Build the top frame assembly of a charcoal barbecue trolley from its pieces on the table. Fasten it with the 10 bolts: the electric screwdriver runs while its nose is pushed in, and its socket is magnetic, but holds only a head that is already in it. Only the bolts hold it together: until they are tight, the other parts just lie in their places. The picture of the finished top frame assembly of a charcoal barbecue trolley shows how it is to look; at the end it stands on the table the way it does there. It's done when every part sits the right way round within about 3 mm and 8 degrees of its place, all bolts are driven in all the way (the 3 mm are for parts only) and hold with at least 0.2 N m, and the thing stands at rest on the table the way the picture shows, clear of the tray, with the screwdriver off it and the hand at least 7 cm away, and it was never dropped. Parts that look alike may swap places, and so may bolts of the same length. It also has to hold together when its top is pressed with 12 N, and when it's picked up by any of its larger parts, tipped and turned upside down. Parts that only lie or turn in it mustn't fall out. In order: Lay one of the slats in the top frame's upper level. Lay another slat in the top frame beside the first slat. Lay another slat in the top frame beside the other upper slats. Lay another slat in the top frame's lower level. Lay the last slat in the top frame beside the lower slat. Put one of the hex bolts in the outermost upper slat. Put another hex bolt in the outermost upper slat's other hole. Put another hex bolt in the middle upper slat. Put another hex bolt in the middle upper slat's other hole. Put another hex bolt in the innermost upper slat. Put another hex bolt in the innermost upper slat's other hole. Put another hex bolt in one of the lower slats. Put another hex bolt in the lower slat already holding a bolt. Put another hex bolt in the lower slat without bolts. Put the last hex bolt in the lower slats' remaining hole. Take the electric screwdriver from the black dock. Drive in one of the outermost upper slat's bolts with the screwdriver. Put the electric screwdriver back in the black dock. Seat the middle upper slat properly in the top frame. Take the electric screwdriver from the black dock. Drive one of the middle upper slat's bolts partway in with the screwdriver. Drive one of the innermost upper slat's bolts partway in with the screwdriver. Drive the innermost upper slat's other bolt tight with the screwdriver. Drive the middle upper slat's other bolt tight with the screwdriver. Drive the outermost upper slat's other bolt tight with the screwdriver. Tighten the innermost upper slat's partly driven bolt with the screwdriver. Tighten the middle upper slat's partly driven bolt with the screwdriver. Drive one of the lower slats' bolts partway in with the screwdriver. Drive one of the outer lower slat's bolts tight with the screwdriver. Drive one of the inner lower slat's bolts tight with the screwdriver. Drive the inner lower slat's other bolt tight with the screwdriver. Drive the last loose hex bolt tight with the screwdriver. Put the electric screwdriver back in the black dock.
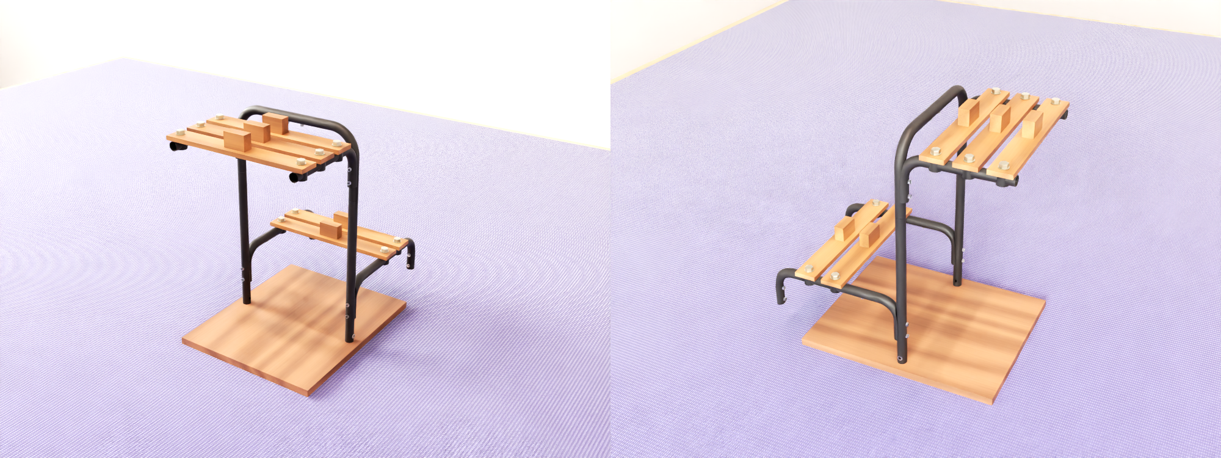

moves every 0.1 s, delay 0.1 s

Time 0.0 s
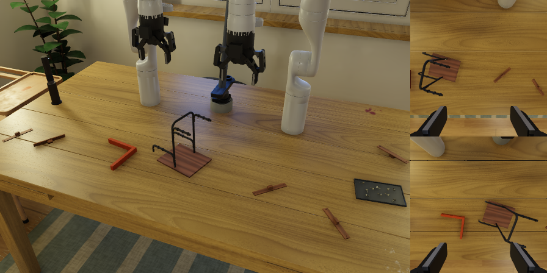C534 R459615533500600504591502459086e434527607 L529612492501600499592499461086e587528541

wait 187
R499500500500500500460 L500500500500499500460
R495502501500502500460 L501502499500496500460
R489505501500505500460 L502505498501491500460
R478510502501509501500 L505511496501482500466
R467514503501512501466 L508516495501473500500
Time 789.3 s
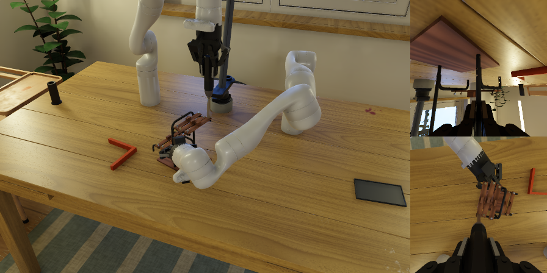C534 R506614510499600495413502550031e469540580 L472680496470542586405497468006e565619461

hold
R500503500
R500500500
R500499500
hold
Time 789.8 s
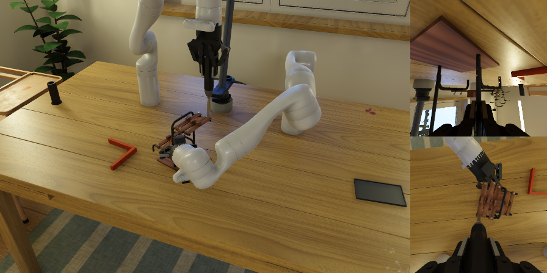C534 R506614510499600495413502550031e469540580 L472680496470542586405497468006e565619461

hold
hold
hold
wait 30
R499499500
R499495500
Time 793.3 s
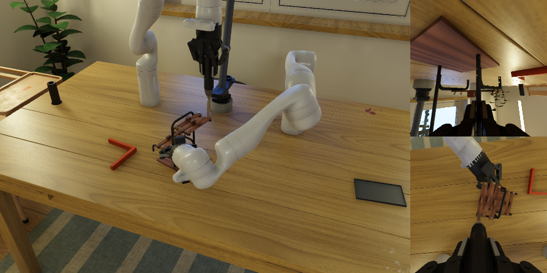C534 R506614510499600495413502550031e469540580 L472680496470542586405497468006e565619461

R500491500
R500487500
R499487501
R498491502
R497493506
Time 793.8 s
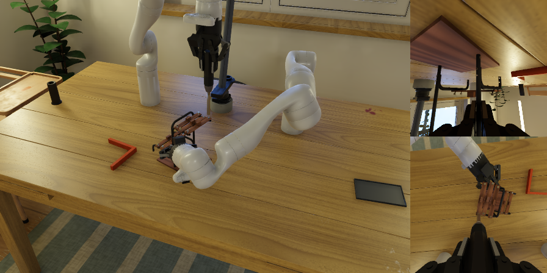C534 R505610510499600496413501550031e469540579 L472680496470541586405497468006e565619461

R494495512500500499500
R493497514
R495497511
R498497507
hold
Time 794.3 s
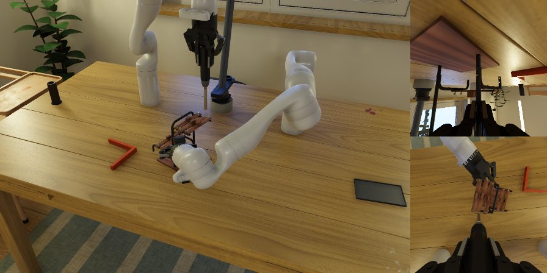C534 R503608515500600496413502550031e465537585 L472680496470541586405497468006e565619461

hold
hold
hold
hold
hold
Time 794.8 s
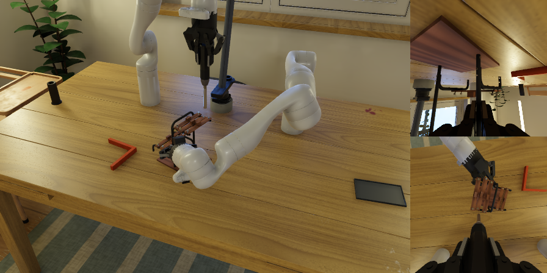C534 R502608516500600496413502550031e465536585 L472680496470541586405497468006e565619461

hold
hold
hold
hold
hold
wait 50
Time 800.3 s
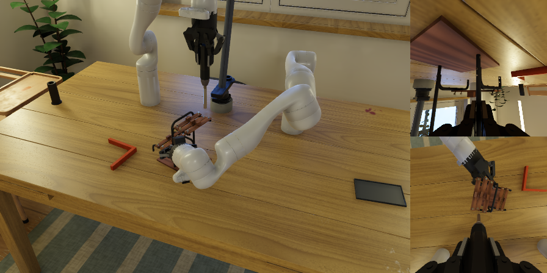C534 R502608516500600496413502550031e465536585 L472680496470541586405497468006e565619461

hold
hold
hold
hold
hold
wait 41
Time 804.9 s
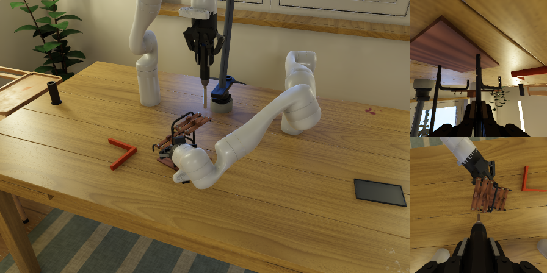C534 R502608516500600496413502550031e465536585 L472680496470541586405497468006e565619461

hold
hold
hold
hold
hold
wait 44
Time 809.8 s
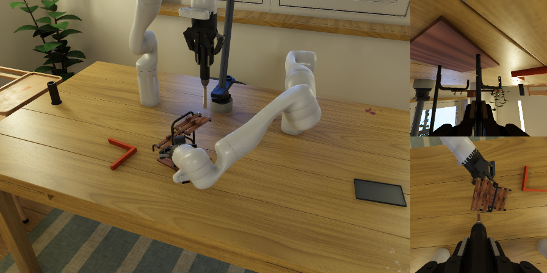C534 R502608516500600496413502550031e465536585 L472680496470541586405497468006e565619461

hold
hold
hold
hold
hold
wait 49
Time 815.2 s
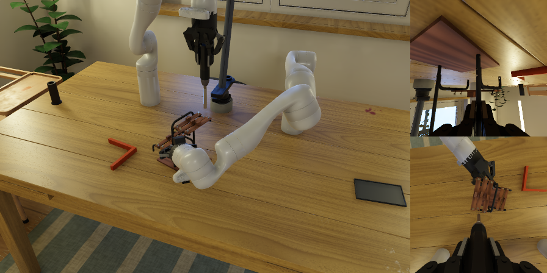C534 R502608516500600496413502550031e465536585 L472680496470541586405497468006e565619461

hold
hold
hold
hold
hold
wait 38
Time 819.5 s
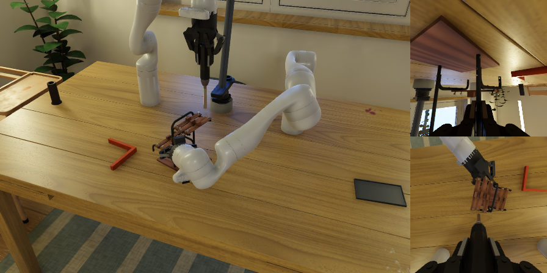C534 R502608516500600496413502550031e465536585 L472680496470541586405497468006e565619461

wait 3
R499498500
R499493500
R496488502500501500500
R486487509500506500500
R475490515500512500500
R464495522500518499500
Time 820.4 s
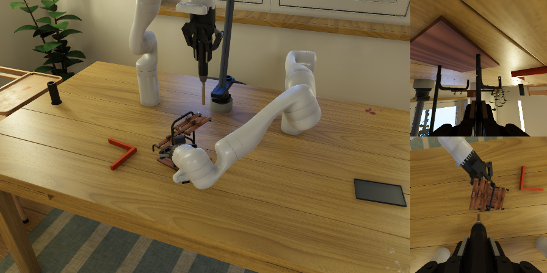C534 R501605516500600496414502551031e464535587 L472680496470541586405497468006e565619461

R457502526500521500500
R454504528500522500500
R455504528500522500500
R455504528501522501500
R455505528501522501500
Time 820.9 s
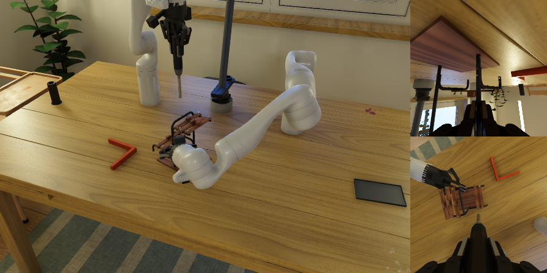C534 R480605529499600496437503578031e449528605 L472680496470541586405497468006e565619461

R455505528500522500500
R455504528500522500500
R456504528501521500500
R456505528501521501500
R455505528500522501500
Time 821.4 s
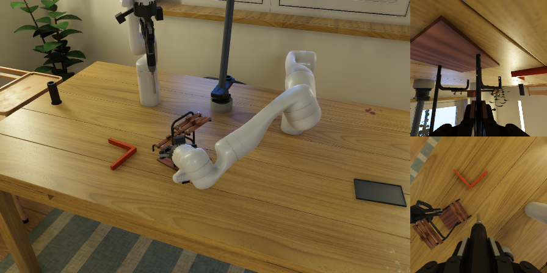C534 R455608543498600496474503597031e435526623 L472680496470541586405497468006e565619461

R455505528500522500500e480504531
R454504528501522500500
R455504528501522500500
R455505528500522501500
R454505528500522501500
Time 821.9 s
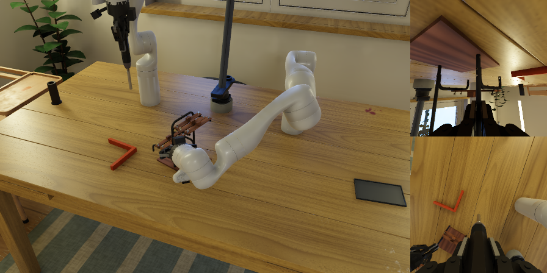C534 R428611560497600498520502598031e426528640 L472680496470541586405497468006e565619461

R455504528501522500500e497505522
R454504527501522500500
R455505526500521501500
R455505527500521501500e506502511
R455505528500522501500
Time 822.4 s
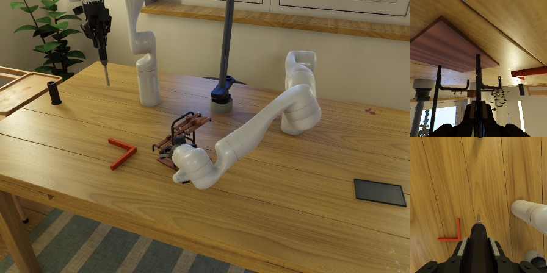C534 R403614575497600500557502582031e426530651 L472680496470541586405497468006e565619461

R455504528501522501500e507500501
R454504528501522501500
R454505528500522500500
R455506529500522500500e506495482
R458505527501521501500e508492469
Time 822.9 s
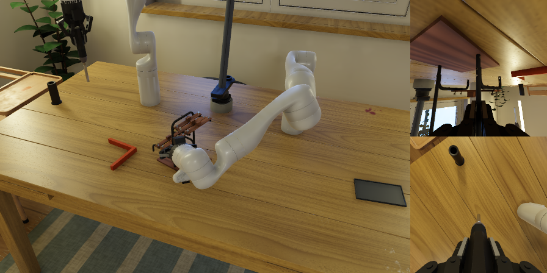C534 R378618590497600501585502552031e430529650 L472680496470541586405497468006e565619461

R466503520501517501500e511491459
R475502514501512501500e510492453
R478502511500510501500e509495445
R479502511500510501500e505498433
R476501513500511501500
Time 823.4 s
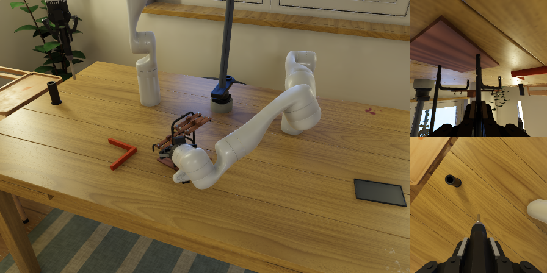C534 R361620601498600503597501525031e434526627 L472680496470541586405497468006e565619461

R474502515501512501500
R472502517501513501500e473512446
R471503518500514500500
R467504520500516500500
R464504522500517501500
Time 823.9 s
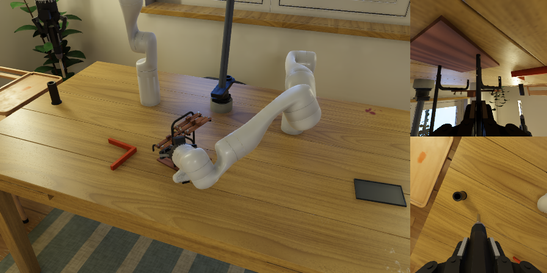C534 R347621610498600504600502502031e424530594 L472680496470541586405497468006e565619461

R463504523500518501500
R465504523500517501500
R473503517500513500500
R483502510500508501500
R491500504500504501500
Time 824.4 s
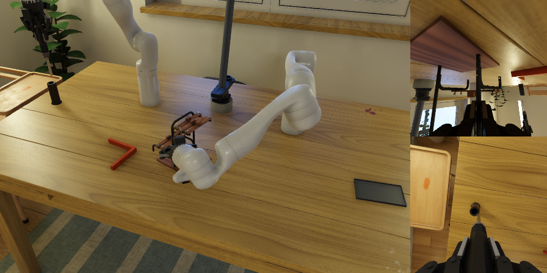C534 R329624621500600504596501473031e399540586 L472680496470541586405497468006e565619461

hold
hold
hold
hold
hold
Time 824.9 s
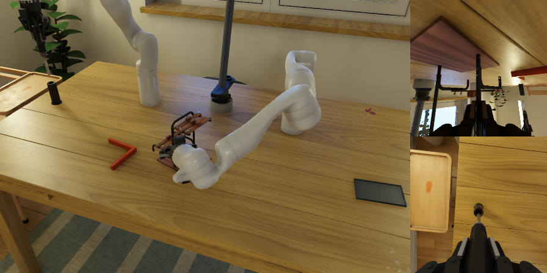C534 R326624623499600504595502469031e397541586 L472680496470541586405497468006e565619461

hold
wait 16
R500503500
R500508500
R500517500
R500526500
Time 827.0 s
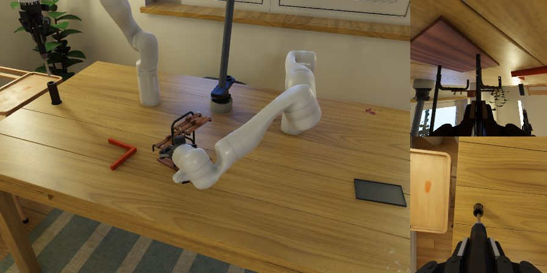C534 R326627623499600504595502469031e397541586 L472680496470541586405497468006e565619461

R500532500
R500534500
R500534500e490510490
R500534500
R500530500
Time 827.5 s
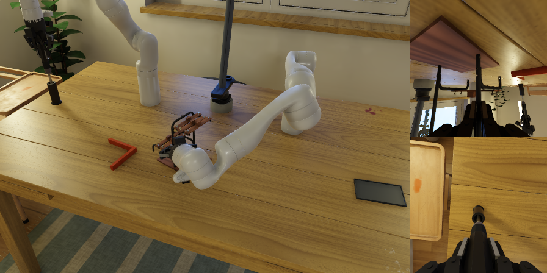C534 R326645623500600504595502469031e392545582 L472680496470541586405497468006e565619461

R500523501
R500516500
R500512500
R500509499
R500507500
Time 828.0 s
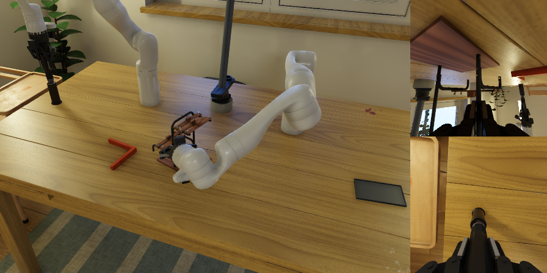C534 R326656623499600504595502469031e388548580 L472680496470541586405497468006e565619461

R501505500
hold
hold
hold
R500499500
hold
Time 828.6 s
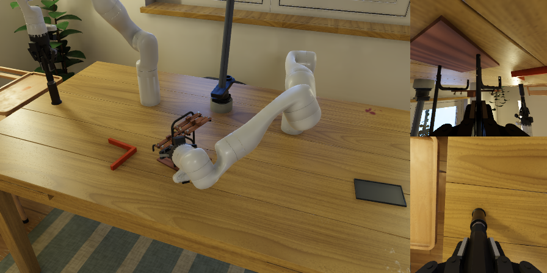C534 R326658623499600504595502469031e387549579 L472680496470541586405497468006e565619461

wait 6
R500500500500500500529
hold
hold
hold
hold
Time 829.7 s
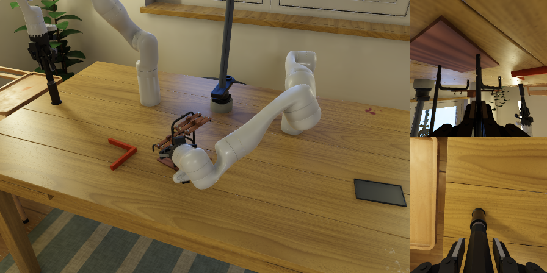C534 R326658623499600504595502469042e387549580 L472680496470541586405497468006e565619461

hold
R500498500
R500493500
R500484500
R500472500
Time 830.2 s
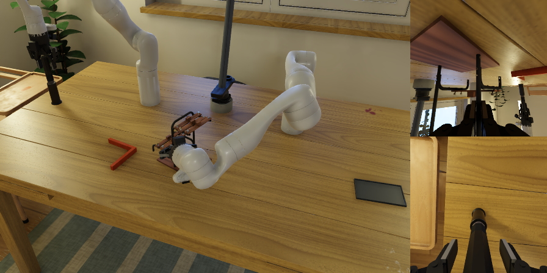C534 R326657623499600504595502469061e387548580 L472680496470541586405497468006e565619461

R500464500
R500462500
R500466500
R500475499
R500486500
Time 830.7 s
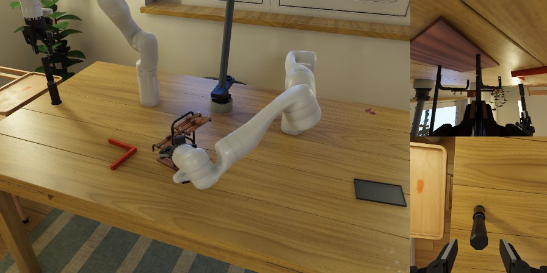C534 R326641623498600504595503469061e394543583 L472680496470541586405497468006e565619461

hold
R500499500
hold
hold
hold
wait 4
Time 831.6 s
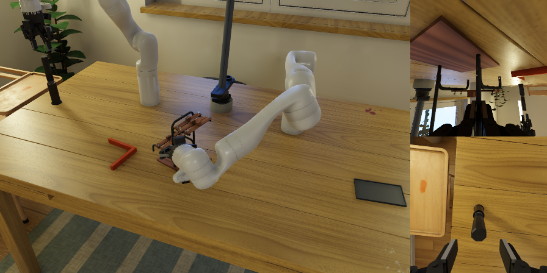C534 R326635623499600504595502469061e395542584 L472680496470541586405497468006e565619461

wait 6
R502500498500499500469
R506500494500496500500
R512500487501490500500
R520501478501482501500e531488497
R528500469501475501500
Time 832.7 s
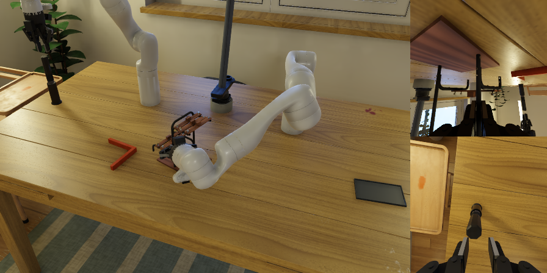C534 R329635620499600504597502476030e399541584 L472680496470541586405497468006e565619461

R534500464502471501500
R537500461502468501500
R538501461502468500500
R538500461502468500500
R538500460502468500500
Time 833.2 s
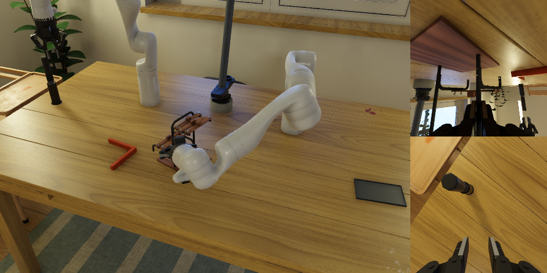C534 R345636602495600505597504524030e424531591 L472680496470541586405497468006e565619461

R538501460502468500500
R539501460503468500500
R539501460503468500500
R539501460502468499500
R539501460503467499500
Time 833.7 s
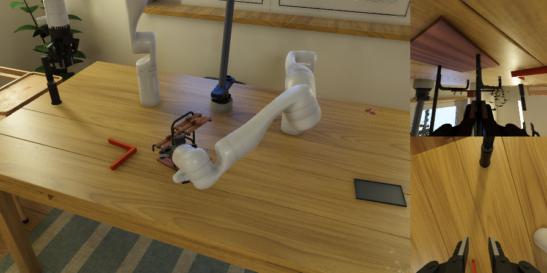C534 R368636578491599505562502579030e437526610 L472680496470541586405497468006e565619461

R539500460503468499500
R539500461503468499500
R539501463503468499500
R541501464503468498500
R543501465503467498500
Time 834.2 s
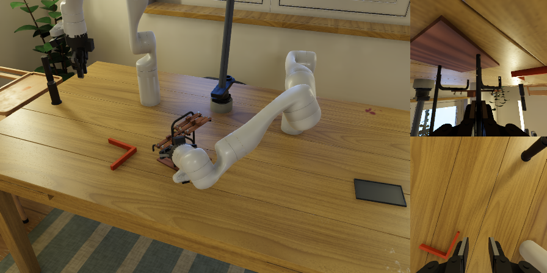C534 R390636557489599505505496600030e439526611 L472680496470541586405497468006e565619461

R544501467503467498500
R545500469503468498500e515503484
R545500470503468498500
R547501472504468498500
R548502473504468498500
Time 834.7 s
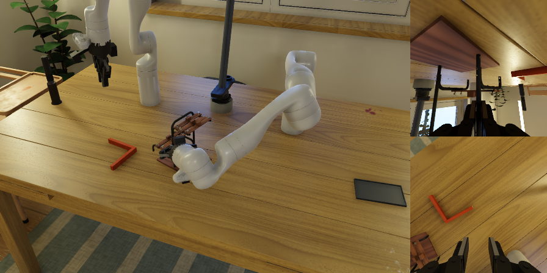C534 R415637540489599505447490584030e446528603 L472680496470541586405497468006e565619461

R549501474504469498500
R549501475504469498500
R549501476504468497500
R549501475504468497500
R547500475505469497500
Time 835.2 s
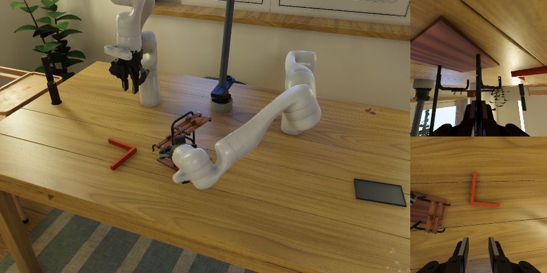C534 R442637527489599506408487538030e454531593 L472680496470541586405497468006e565619461

R548501475505469497500
R548501476505469497500e521515475
R549502476505468497500
R549502476505468497500
R548502476505469497500
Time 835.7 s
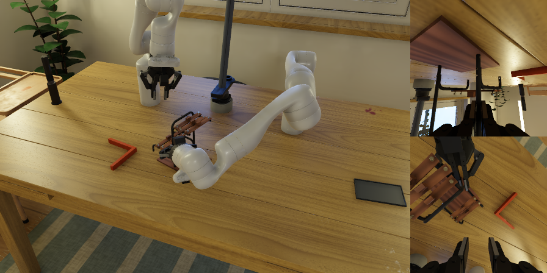C534 R468637515489599509403491478030e465539579 L472680496470541586405497468006e565619461

R547501476506470497500
R541504478505474497500
R529512484504481497500
R517517490502488498500
R507518496
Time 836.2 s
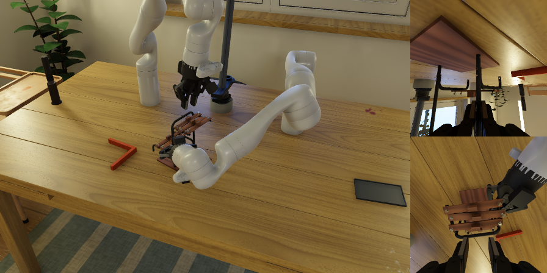C534 R490639504488598512426499433030e474551564 L472680496470541586405497468006e565619461

R502512499
R499507500
hold
hold
hold
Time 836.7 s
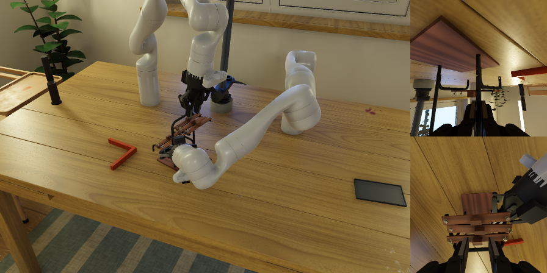C534 R492645503488598513429500430030e475553563 L472680496470541586405497468006e565619461

hold
hold
hold
hold
hold
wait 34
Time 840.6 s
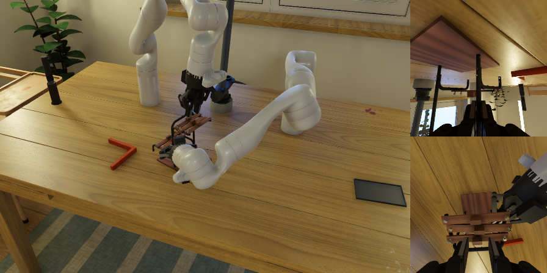C534 R492645503488599512428500430030e475553563 L472680496470541586405497468006e565619461

hold
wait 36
R500501500500500500496
R500505500
R500509500500499500500
R499512500
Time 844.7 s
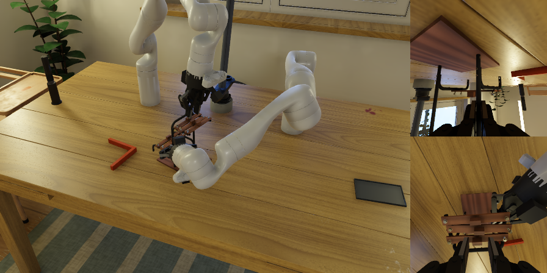C534 R492646503488599512428500430025e475553563 L472680496470541586405497468006e565619461

R499511499500499499500
R499510499
R500508500
R501506500
R500504500
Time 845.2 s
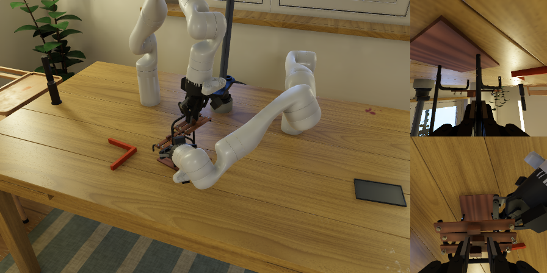C534 R492651503489599512429501429026e475554562 L472680496470541586405497468006e565619461

R500503500
hold
hold
hold
hold
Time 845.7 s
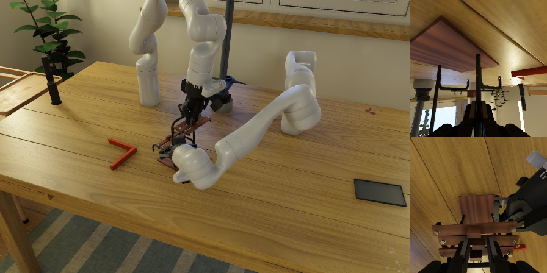C534 R492652503489599512429501429026e475554561 L472680496470541586405497468006e565619461

hold
hold
hold
hold
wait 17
R500500500500500500497
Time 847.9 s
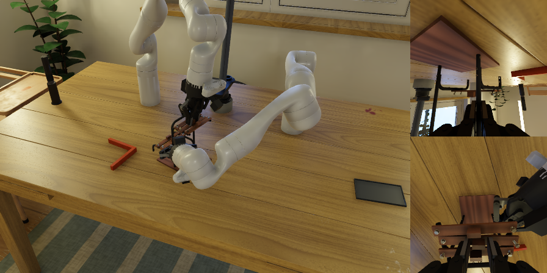C534 R492652503489599512429501429026e475554561 L472680496470541586405497468006e565619461

hold
R500500500500500500494
hold
R500500500500500500496
hold
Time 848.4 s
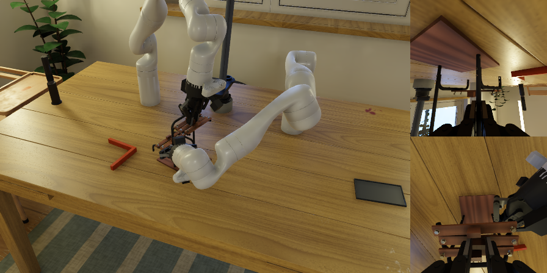C534 R492652503489599512429501429020e475554561 L472680496470541586405497468006e565619461

R500500500500500500493
hold
R500500500500500500491
hold
hold
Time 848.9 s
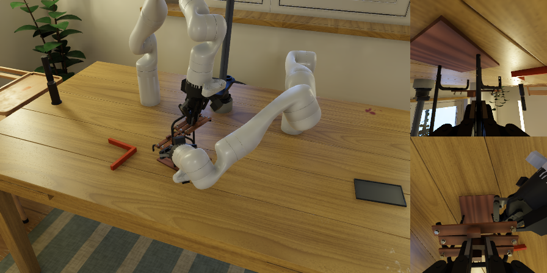C534 R492652503489599512429501429017e475554561 L472680496470541586405497468006e565619461

hold
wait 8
R500498500
R500497500
R500496500
R500496501
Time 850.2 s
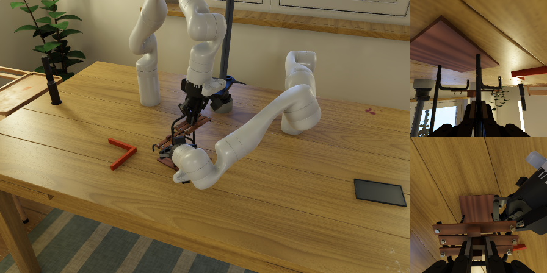C534 R492652503489599512429501429017e475553562 L472680496470541586405497468006e565619461

R499496501
R499496500
Re504501500
hold
R501501500
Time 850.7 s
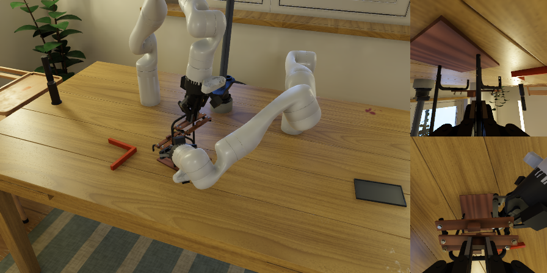C534 R491650503489599512429501429017e475553562 L472680496470541586405497468006e565619461

hold
hold
hold
hold
hold
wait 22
